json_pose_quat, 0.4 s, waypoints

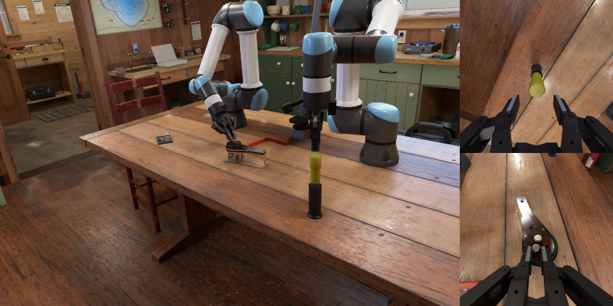R 405 -88 114, 9 66 -75, 99 -14 -1, 13. L 571 450 255, 0 0 -100, -87 -49 0, 56. Camera 1416 995 641, -63 -68 -38, -71 70 -8
{"right": {"position": [0.405, -0.088, 0.114], "rotation": [0.235, -0.707, -0.612, -0.265], "gripper": 0.013}, "left": {"position": [0.571, 0.450, 0.255], "rotation": [0.002, 0.864, -0.503, 0.000], "gripper": 0.056}}

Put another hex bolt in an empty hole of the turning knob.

{"right": {"gripper": 0.029}, "left": {"position": [0.571, 0.450, 0.256], "rotation": [0.002, 0.862, -0.507, 0.000]}}
